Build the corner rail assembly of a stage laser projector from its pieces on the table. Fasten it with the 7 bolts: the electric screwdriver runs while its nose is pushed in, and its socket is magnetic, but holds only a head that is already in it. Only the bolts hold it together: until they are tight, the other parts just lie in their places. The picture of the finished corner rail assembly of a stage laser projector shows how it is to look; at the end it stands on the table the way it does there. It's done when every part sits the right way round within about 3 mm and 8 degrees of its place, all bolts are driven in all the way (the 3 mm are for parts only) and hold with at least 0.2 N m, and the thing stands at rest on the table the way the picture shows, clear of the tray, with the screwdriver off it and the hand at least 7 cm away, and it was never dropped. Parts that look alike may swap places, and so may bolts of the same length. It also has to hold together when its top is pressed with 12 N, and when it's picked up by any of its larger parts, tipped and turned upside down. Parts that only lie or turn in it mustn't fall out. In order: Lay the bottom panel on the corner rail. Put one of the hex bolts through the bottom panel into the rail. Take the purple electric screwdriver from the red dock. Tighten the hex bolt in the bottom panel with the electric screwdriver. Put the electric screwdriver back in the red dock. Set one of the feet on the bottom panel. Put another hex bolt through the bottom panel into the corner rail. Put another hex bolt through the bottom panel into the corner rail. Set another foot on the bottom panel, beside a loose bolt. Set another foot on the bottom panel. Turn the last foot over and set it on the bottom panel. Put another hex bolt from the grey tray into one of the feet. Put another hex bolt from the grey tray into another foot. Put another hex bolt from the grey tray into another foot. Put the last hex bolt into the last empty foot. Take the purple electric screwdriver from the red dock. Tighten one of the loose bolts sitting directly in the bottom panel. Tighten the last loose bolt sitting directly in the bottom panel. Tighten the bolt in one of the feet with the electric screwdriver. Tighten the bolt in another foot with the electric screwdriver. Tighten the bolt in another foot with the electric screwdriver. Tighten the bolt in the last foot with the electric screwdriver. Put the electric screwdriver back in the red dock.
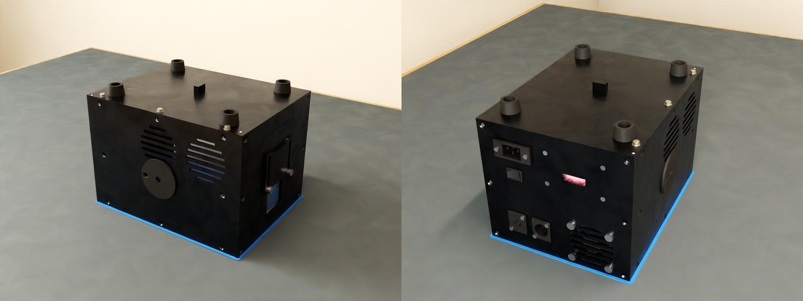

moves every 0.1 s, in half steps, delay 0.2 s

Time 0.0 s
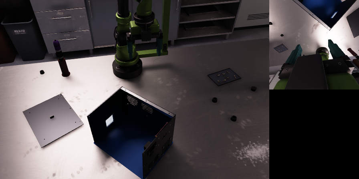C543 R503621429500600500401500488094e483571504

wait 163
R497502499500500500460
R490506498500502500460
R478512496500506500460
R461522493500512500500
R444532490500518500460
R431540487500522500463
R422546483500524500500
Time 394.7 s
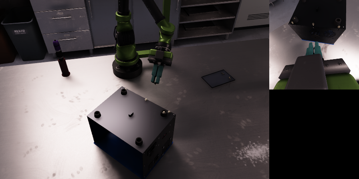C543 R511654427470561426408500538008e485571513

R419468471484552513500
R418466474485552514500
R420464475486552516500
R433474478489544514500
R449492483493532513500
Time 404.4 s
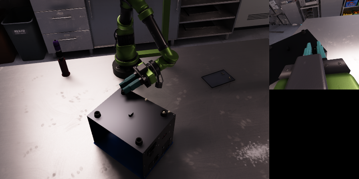C543 R480652417415530456454500589021e490578479

hold
hold
R500498500
R500492500
R500486500
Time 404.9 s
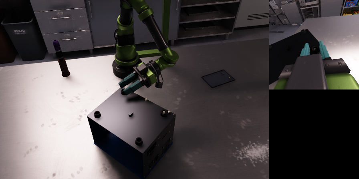C543 R480652417415530456454500589036e490578479

R500474500
R500464500
R498468501
R498478501
R500488500
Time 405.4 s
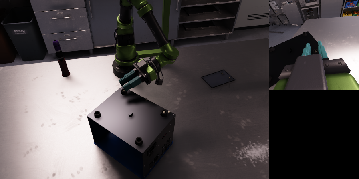C543 R480646417415530456454501589028e489577483

R500496500
hold
hold
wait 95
R503500501500498500486
R511500504501494497500
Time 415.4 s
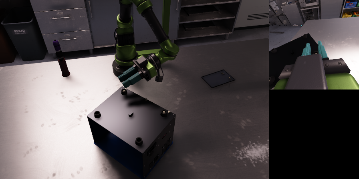C543 R480643417415530456454500589028e489576486

R526502507505486493500
R542502513509476487500
R557502516512466483500
R571504521515458481500
R580504525519452479500
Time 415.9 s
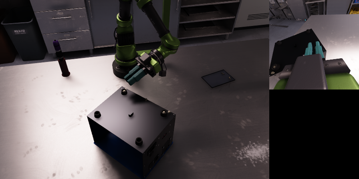C543 R487644419425538447442500582014e488574491

R582502526521452480500
R583500528523452484500
R582500530524450486500
R581502533525452487500
R581502533529452490500
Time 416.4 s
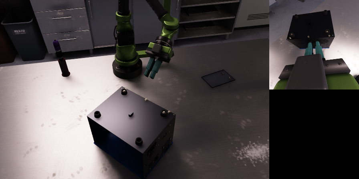C543 R509644426461560430413500548014e485571513

R581502533528452493500
R579500532529452495500
R577500533530452496500
R575502534527450500500
R571506534526450503500
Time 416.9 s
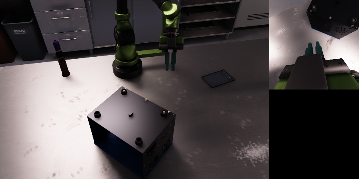C543 R531644435497579439400500505014e481572522

R564506535523450506500
R559508538521450507500
R554512536517448507500
R548516534513446507500
R544518534511446508500
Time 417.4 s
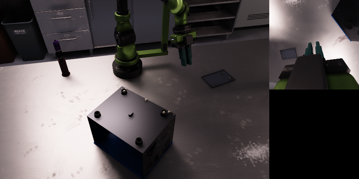C543 R549646445517591462409500458014e482571515

R538520535508446507500
R533522535505444506500
R530524534504444504500
R529524535504444504500
R529526535503444505500
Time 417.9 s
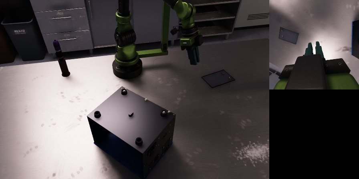C543 R560651454526595481442499419014e486571509

R528526533501444506500
R528524533501444506500
R527524531501444506500
R527524531501444506500
R528524533500444504500
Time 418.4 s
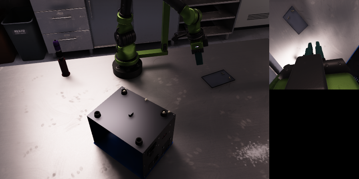C543 R568658464526597497491499400014e491572502

R528526533498444505500
R527526531498446505500
R527526531498446505500
R527526531496444506500
R527526531496444504500
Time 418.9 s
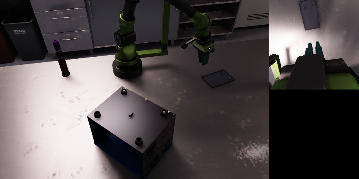C543 R575665473519598509543500410014e498575494

R526526530496446504500
R525526528496446504500
R525526528496444504500
R525524528495444503500
R527522527495446503500
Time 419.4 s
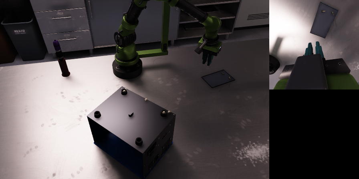C543 R582673481508599512583500444014e508580486

R528522529494446501500
R528526529496446500500
R528526529496444500500
R528526529494444501500
R528526529493446499500
